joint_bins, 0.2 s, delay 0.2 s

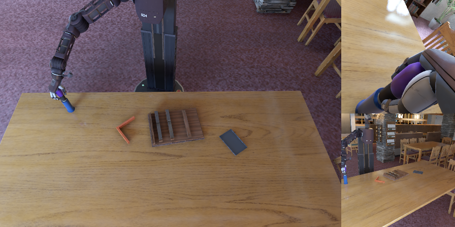R joints 61 48 -75 47 67 -36 33, 618 -426 152, 4 10 -99, 91 -41 0, 32, tips 13 16 105, 19 60 105, 4 61 104, -9 36 48, -18 35 44. Torso joints 770. Base. Camera 1221 345 1180, -52 -9 -85, -21 98 2

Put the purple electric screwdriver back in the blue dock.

128 128 128 128 128 128 128 144 128 125 128 128 133 128 128 132 128 128 129 130 128 128 129 128 128 128 128
